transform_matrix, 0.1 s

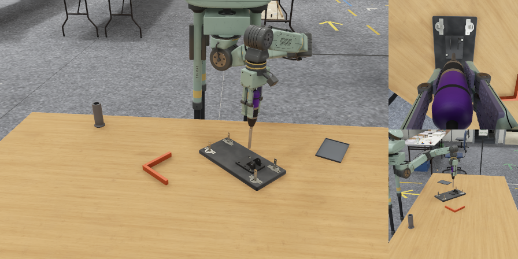R 711 103 237, -1 0 -100, 71 -71 0, 36. Base. Camera 1823 19 788, -86 -9 -50, -10 100 -1
matrix: 0.705 0.709 -0.005 0.711 0.709 -0.705 -0.004 0.103 -0.007 -0.001 -1.000 0.237; gripper: 0.036
base: 0.000 0.000 0.000

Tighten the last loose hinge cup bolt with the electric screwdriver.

matrix: 0.705 0.710 -0.001 0.730 0.710 -0.705 0.001 0.155 0.000 -0.002 -1.000 0.235; gripper: 0.020
